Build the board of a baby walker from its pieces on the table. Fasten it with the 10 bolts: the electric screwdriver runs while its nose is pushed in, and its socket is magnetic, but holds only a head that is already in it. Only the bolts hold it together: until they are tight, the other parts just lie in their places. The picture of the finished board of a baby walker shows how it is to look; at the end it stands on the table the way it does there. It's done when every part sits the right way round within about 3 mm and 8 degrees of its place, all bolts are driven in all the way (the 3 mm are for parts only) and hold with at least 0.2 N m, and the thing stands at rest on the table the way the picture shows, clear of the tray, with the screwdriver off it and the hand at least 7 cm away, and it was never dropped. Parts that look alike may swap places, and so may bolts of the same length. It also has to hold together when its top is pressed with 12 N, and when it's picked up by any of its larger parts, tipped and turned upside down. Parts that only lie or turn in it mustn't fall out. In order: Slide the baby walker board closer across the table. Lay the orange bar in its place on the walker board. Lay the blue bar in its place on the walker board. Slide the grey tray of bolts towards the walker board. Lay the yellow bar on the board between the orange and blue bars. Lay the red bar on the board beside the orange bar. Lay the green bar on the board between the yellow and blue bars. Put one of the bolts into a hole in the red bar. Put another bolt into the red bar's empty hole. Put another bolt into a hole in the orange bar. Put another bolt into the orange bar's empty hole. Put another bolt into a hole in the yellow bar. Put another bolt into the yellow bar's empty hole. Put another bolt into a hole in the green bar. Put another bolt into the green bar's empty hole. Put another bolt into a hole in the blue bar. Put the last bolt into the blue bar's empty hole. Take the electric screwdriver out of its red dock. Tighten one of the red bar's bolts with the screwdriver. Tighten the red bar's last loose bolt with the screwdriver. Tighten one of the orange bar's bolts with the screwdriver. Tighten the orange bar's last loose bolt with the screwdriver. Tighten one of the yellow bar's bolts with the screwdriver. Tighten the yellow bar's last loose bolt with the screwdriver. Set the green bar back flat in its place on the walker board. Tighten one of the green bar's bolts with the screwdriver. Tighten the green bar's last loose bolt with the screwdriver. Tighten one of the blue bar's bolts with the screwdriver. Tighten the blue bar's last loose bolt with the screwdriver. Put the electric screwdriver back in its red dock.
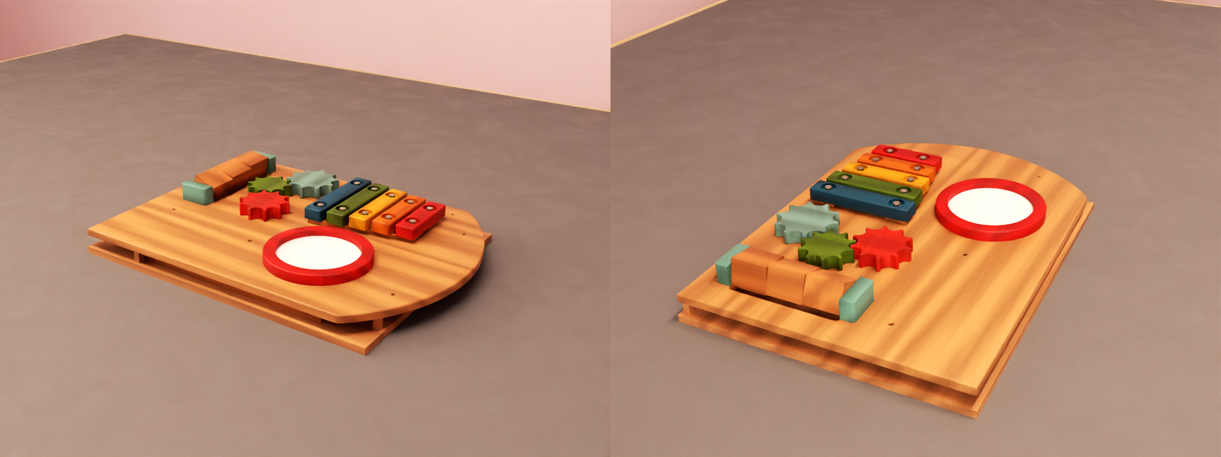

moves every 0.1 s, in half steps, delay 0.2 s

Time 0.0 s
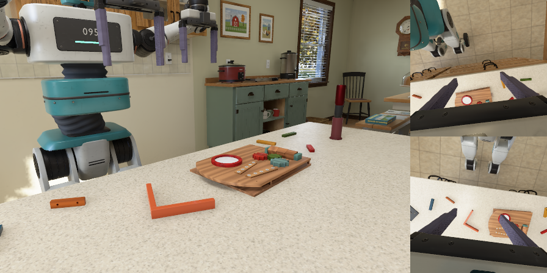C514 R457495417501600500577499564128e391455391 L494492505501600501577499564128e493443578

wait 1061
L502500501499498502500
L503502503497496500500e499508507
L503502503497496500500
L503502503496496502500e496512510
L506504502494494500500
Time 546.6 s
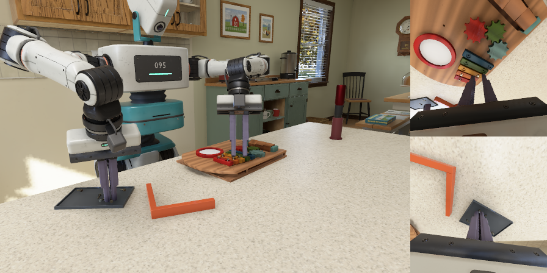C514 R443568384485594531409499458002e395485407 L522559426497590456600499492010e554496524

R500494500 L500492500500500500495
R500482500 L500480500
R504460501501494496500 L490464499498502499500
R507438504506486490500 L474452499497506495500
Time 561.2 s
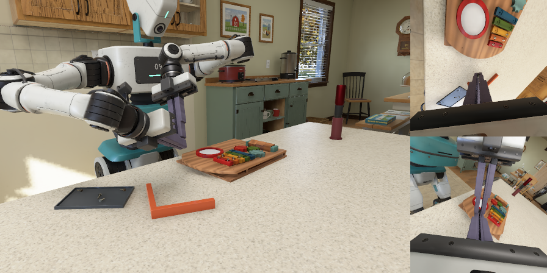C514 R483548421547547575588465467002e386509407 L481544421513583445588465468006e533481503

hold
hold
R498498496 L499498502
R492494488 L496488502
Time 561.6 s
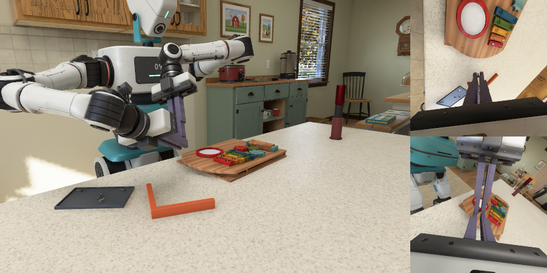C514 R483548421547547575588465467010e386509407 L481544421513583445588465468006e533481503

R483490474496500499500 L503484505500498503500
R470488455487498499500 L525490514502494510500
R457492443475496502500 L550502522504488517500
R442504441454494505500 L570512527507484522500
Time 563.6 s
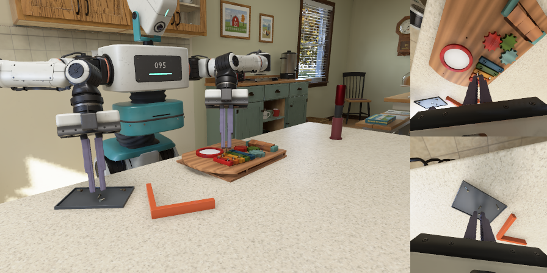C514 R438563384515594468592499539010e354498417 L514555434497590456600499491006e556493528

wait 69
R500502500 L500502500
R500508500 L501504498
R499514502 L501508498
R499516502 L501508498
R499514502 L501508498
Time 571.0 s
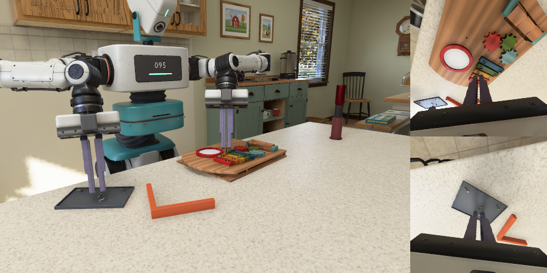C514 R438565384514594468592499539010e354498417 L514556434497590456600499491006e556494528

R500510500
R498508499
R500506500 L500502500
R500502500
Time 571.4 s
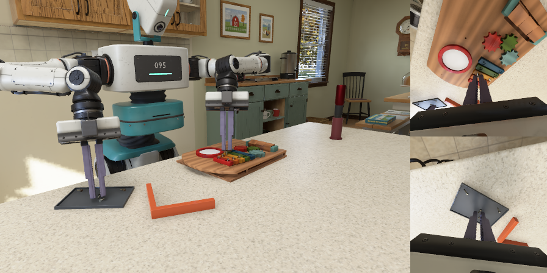C514 R438568384515594468592499539010e354499418 L514557434497590456600499491006e556494528

hold
L500502500
hold
L500504500
hold
L500506500
L500506500500500500500
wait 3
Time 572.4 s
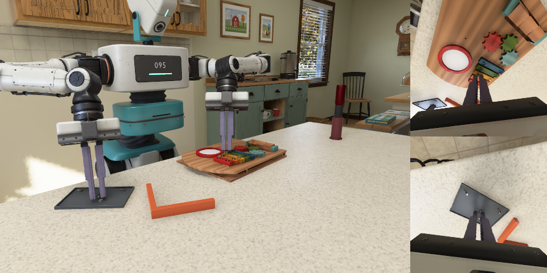C514 R438568385515594468592499539010e354499418 L514557434497590456600499491006e556495528

hold
hold
hold
hold
L502504501
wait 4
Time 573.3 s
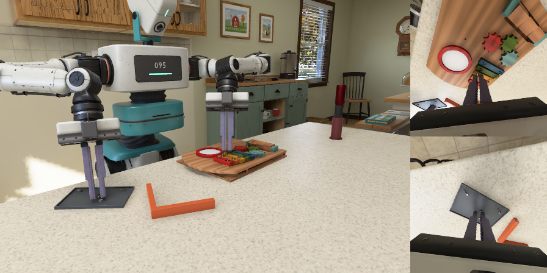C514 R438568385514594468592499539010e354499418 L514558434497590456600499491006e556495528

L500502500
hold
hold
hold
hold
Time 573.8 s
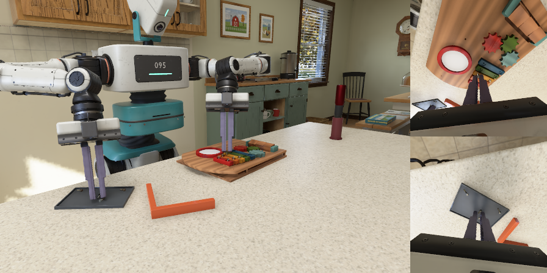C514 R438568385514594468592499539010e354499418 L514558434497590456600499491006e556495528

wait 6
L499504502
R500502500500500500497 L499508502500500500514
L499506502500500500504
L500502500
hold
hold
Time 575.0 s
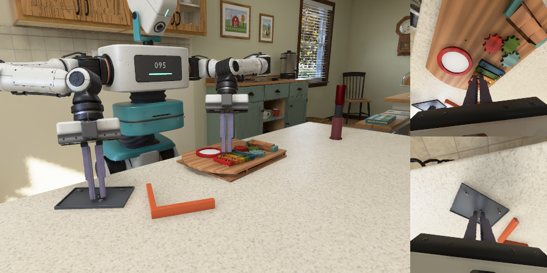C514 R438568385514594468592499539010e354499418 L514559435497590456600499491013e556495528

R500502500500500500497
R500500500
R500492500 L500490500
R501478498 L501476498
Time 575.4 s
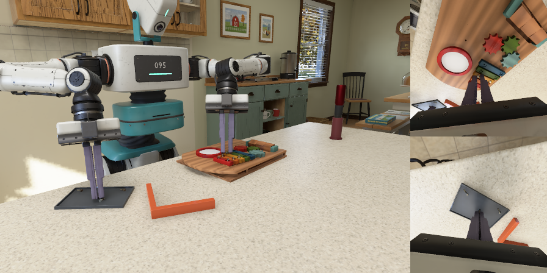C514 R438568385514594468592499539002e354499418 L514559435497590456600499491010e556495528

R509456505508504497500 L485458492498504496500
R519440511519506493504 L465446485496508489505
R539450526539510486500 L439448479495514482500
R559472541558516479500 L418460476491520476504
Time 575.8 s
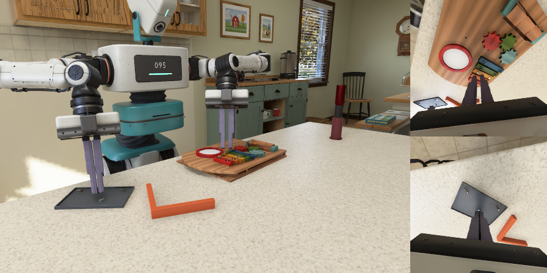C514 R439561385516595472593496537002e355497417 L512552433498589455599497489010e554491525

R571482549568518477500 L408468475491522474500
R576478550571518480500 L409472479491520474500
R574474549571518483500 L422476482493516478500
R573476548573518484500e559514478 L437480484495514482500
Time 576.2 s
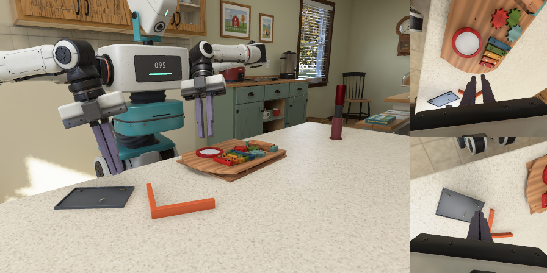C514 R452554394528595512594470518002e365498412 L494543428507586449595478476015e543483512

R571474546574516488500 L457486489496510489500
R568470544573514489500 L473494492498506493500
R567478554565512493500 L488498495
R565490562555508495500
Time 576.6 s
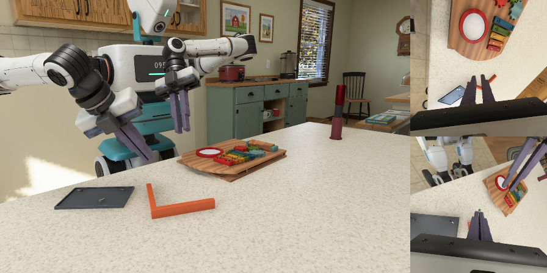C514 R470547405543568560590460482002e379503408 L481540425513583445588465469014e534479504

R554502563537504498500
R536510556517502499500
R521510540 L497500500
R511508523
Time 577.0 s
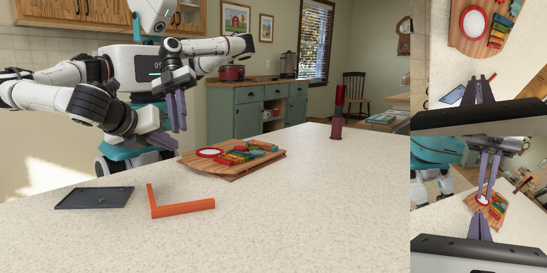C514 R480547417546548575588465468002e386510407 L481540425513583445588465468014e534478504

R505506510
hold
hold
R500500500
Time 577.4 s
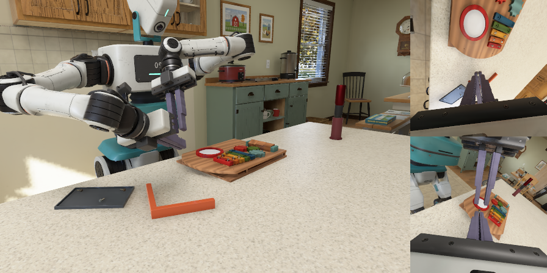C514 R483548421547547575588465467002e386511407 L481540425513583445588465468014e534478504

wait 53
L500500500500500500503
L500504497
L499508492500500500497
L499512489
L499514489
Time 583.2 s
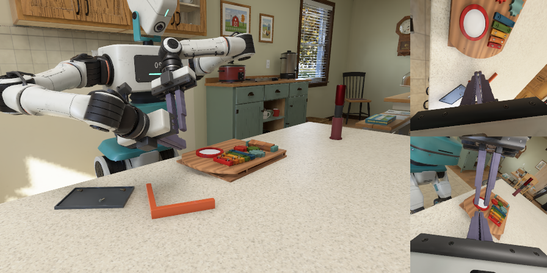C514 R483548421546547575588465467002e386511407 L480541424513583445588465468017e534479504

L501514490
L501512490
L501508493
hold
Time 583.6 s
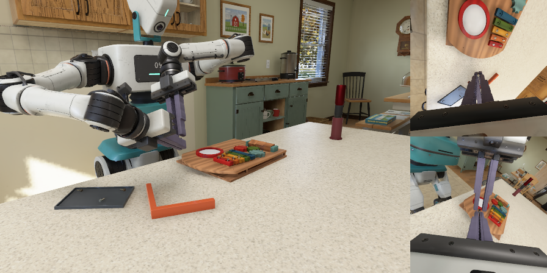C514 R483548421546547575588465467002e386511407 L481543422513583445588465468011e533481502

hold
L500500500500500500497
L500500500500500500504
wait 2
L500500500500500500504
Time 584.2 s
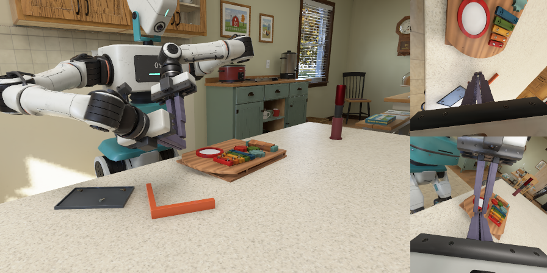C514 R483548421546547575588465467002e386511407 L481544421513583445588465468007e533481502

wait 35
R500500500500500500515
R500500500500500500508
hold
hold
hold
hold
L499498502
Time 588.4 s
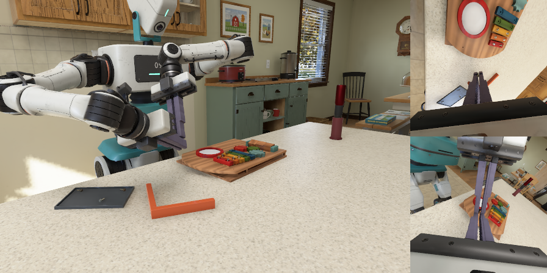C514 R483548421547547575588465467010e386511407 L481544421513583445588465468006e533481502

R495496490 L497488503
R490490478502502501500 L502480504
R476486460504506511500 L530492508502494507500
R464486447507512525500e500474497 L566510513504488517500
R464494453513524543500 L593518512504486522500
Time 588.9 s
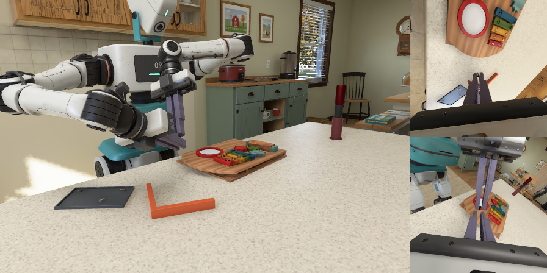C514 R481547418547547575588467466010e386509407 L481541422513583445588466469006e535480504

R467502468517532557500 L606516513506486521500
R469508478517536563500 L607516511506484521500
R470510482515540561500 L604516511507482519500
R472510483515542561500 L600516513507482519500
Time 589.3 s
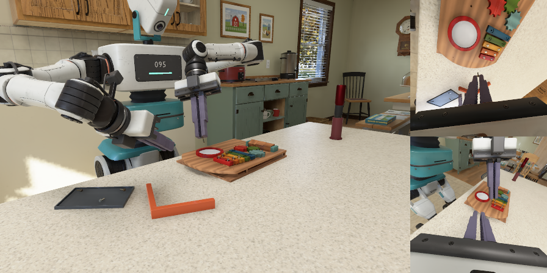C514 R473546409543556571585502447010e385504407 L502544425505586449596481478006e549486518

R472510478514544560500 L590520515505484518500
R473510476512544559500 L570528511505488512500
R470510479512546559500 L547536507503494508500
R470510479512548556500 L523532504
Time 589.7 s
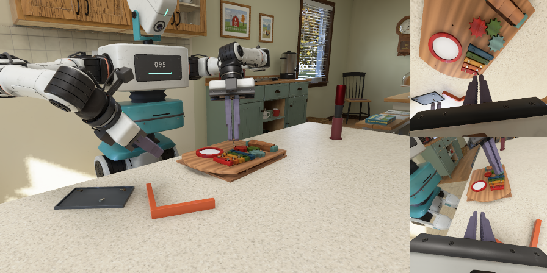C514 R467549404537566565553542427010e382499407 L523549428498589454599496489006e556492528

R472508481511550555500e492474501 L506524502500498500500
R472506481508552555500 Le498506499
R472506481508554552500e492476503
R472510478506556551500 L500504500e500504500
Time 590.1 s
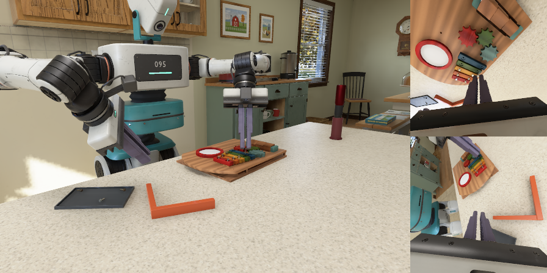C514 R460550400530575559501561421010e381493407 L527555429497589455600499492006e556494529

R472510478506556551500
R472504478503558548500
R469510478502558547500
R469506478500560545500
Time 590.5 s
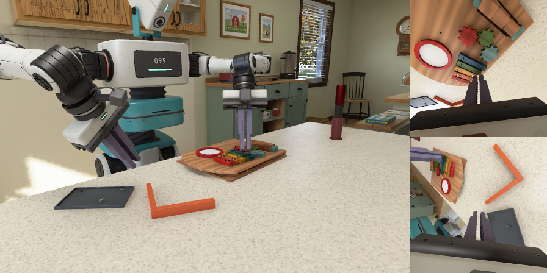C514 R453552395522584550441552439010e379489407 L527555429497589455600499492006e556495529

R469504478500562545500
R470506476500562543500
R470508476498562541500
R472510478497562537500
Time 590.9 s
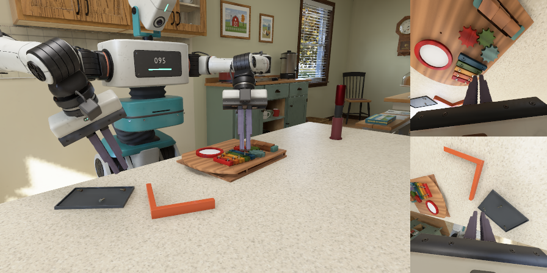C514 R446554390514589542407526476010e377486408 L527555429497589455600499492006e556495529

R476516482495558533500
R482532487495542524500
R489544491497526516500
R494540495499512507500
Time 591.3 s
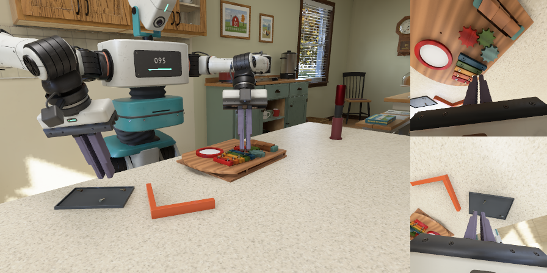C514 R440558386508593535401503516010e376485409 L527555429497589455600499492006e556495529

R497526497
R498512499
hold
hold
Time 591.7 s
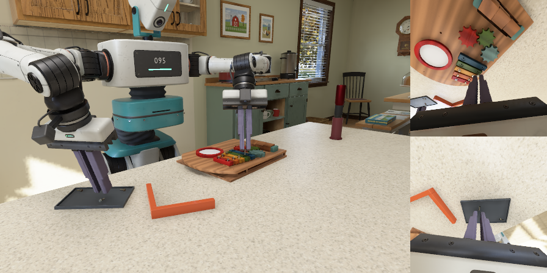C514 R440564386507594534402499521010e377487408 L527555429497589455600499492006e556495529

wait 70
R500502500
R499506502 L500504500
R499512502 L500506500
R499514502 L501508498
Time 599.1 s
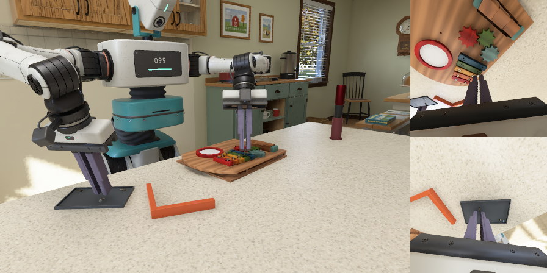C514 R439564386507594534402500521010e377487408 L527555429497589455600499492006e556495529

R500514500 L501506498
R501512498 L502504501
R503508500 L502502501
L501502498
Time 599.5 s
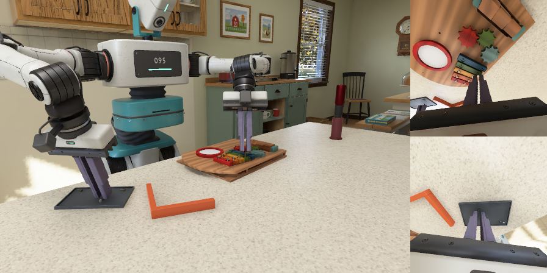C514 R439567386507594534402500521010e377488408 L527557428497589455600499492006e556495529

hold
hold
L499502502
L497502500
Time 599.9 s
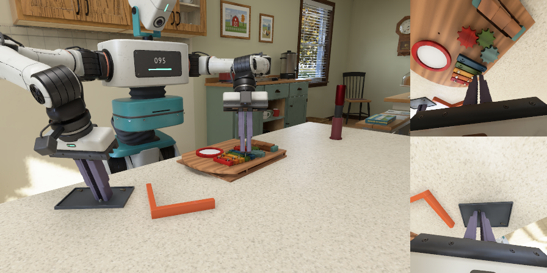C514 R440568386507594534402500521010e377488408 L527557428497589455600499492006e556496529

L497504500
hold
hold
L500504500
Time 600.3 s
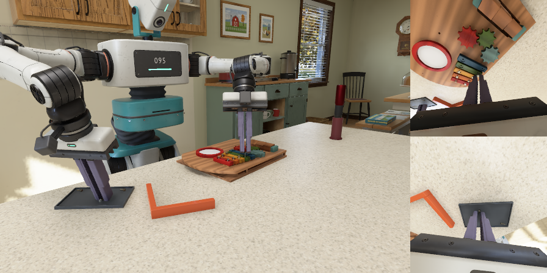C514 R440568386507594534402500521010e377488408 L527557428498589455600498492006e556496529

hold
hold
hold
hold
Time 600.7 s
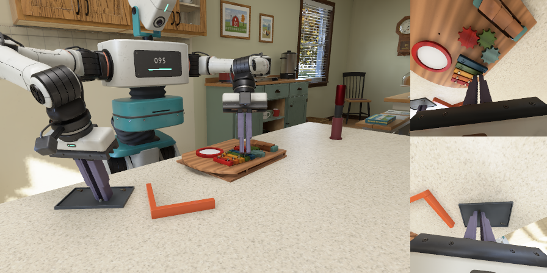C514 R440568386507594534402500521010e377488408 L527558428497589455600499492006e556496529

hold
hold
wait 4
L500504500
R501500498500500500497 L500508500500500500515
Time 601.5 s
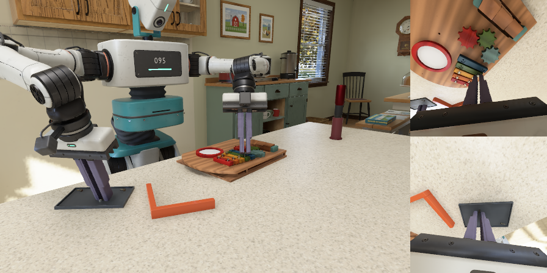C514 R440568386507594534402500521010e377488408 L527558428497589455600499492006e556496529

L500506500500500500504
hold
hold
hold
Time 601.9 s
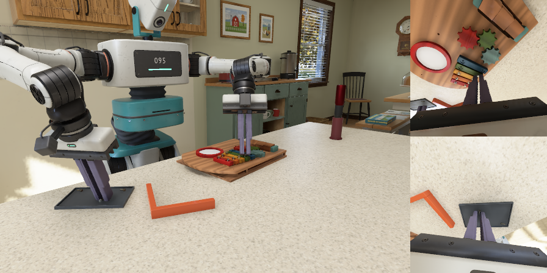C514 R440568386507594534402500521005e377488408 L527559428497589455600499492019e556496529

R500500500500500500497
L500498500
R499490502 L500488500
R497476503 L498476499
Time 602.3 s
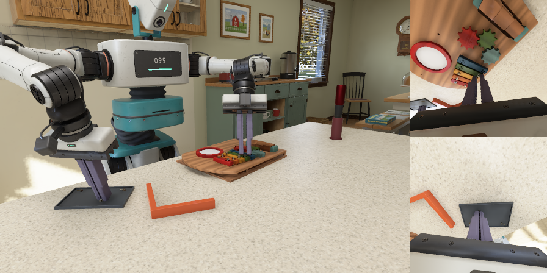C514 R440567386507594534402499521002e377488408 L527558428497589455600499492010e556496529

R503452505501492496500 L481460497498504496500
R510438506502480489504 L456452496497508492505
R516452512503462479500 L427456492495512485500
R522474517505446470500 L407468491495516482503
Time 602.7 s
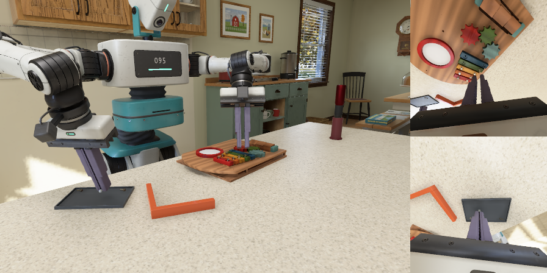C514 R441558387508593535401504514002e376486408 L522551428499589453599496489010e555492527

R527488518505438464500 L399476488494516479500
R530492518505438461500 L399478491494516479500
R528492519503440460500 L400478492494516479500
R527492518500442457500 L405480494495514482500
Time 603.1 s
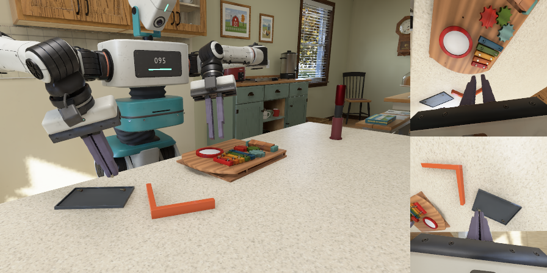C514 R446554390514589543409529471002e378488408 L501544426506586449595480477013e547486515

R527492518498442456500e507508498 L417482494496512483500
R527492518497442455500 L437486496498510487500
R528490519497444455500 L460490497498508493500
R530488521497446452500 L474494499498504496505
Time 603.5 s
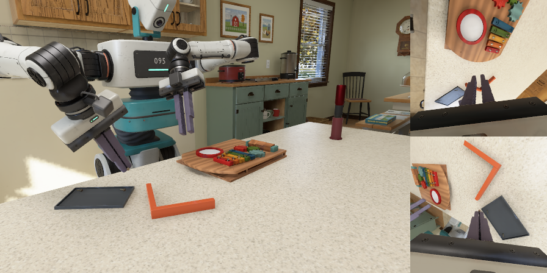C514 R453552394523583551449555434002e379490407 L482540424513583446589466469013e536481504

R528490519495446451500 L487498499
R527492518494448449500
R527492518492450448500
R527492518489450448500 L502500501500502500497
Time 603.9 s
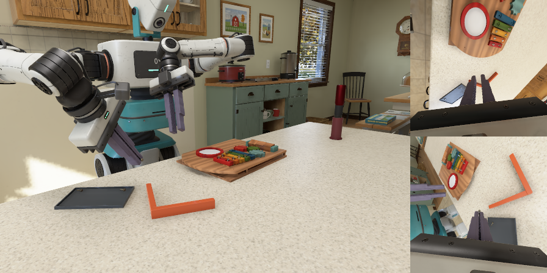C514 R459550399530575559502561421002e381494407 L479540424513583445588465469018e533480502

R528492519488452447500 L500500500
R528492519489454445500 L500500500500500500500
R528490519488454444500
R530490518486456443500
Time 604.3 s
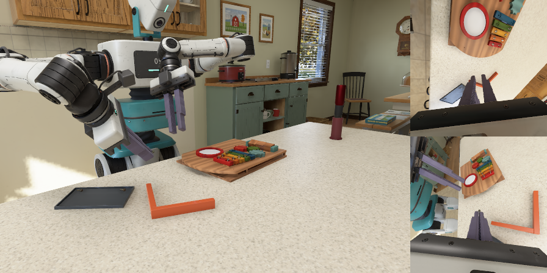C514 R466549403537567565552543427002e383499407 L479540424513583445588465468015e534480503

R530490518486458443500e513514501
R528490519485460441500
R528490519483462440500
R528490522485464441500
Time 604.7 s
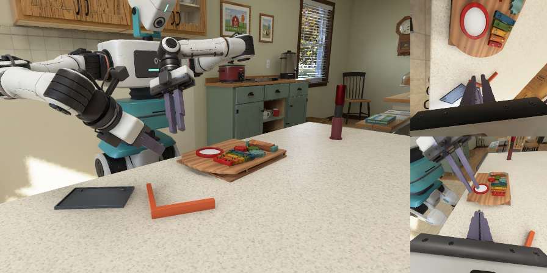C514 R472546406542558570582510443002e386502407 L480539424513583445588465468015e534479502

R532496536485470447500
R537504551489476455500
R533512550492486472500
R525516541
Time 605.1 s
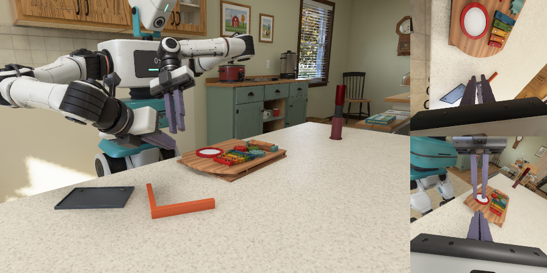C514 R480546416546548575588468466002e387508408 L479540424513583445588465468015e534479502

R515514529500500497500
R508510518
R503506508500500500500
hold
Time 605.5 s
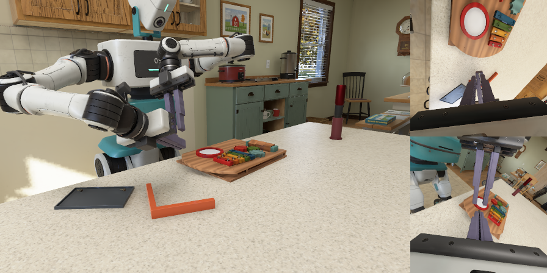C514 R483548421547547575588465467002e386511408 L479540424513583445588465468015e534479502

hold
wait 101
L501504498500500500503
L504510495
L504516493500500500496
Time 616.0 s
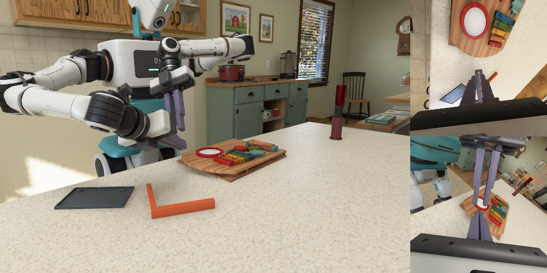C514 R483549422547547575588465467002e387511408 L480540424513583445588465468015e534480502

L504518490
L504518490
L502514491
L502510494
